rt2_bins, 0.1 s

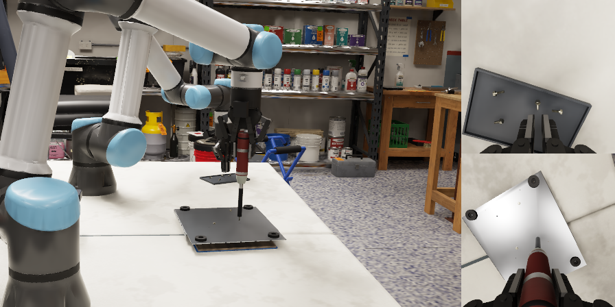R 463 4 219, -1 0 -100, 92 -39 -1, 32. L 500 584 48, 3 -4 -100, 71 70 0, 8. Camera 232 -1391 485, 14 97 -19, 99 -13 4

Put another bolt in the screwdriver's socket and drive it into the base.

0 128 128 128 128 128 128 189 128 128 128 128 128 128 228
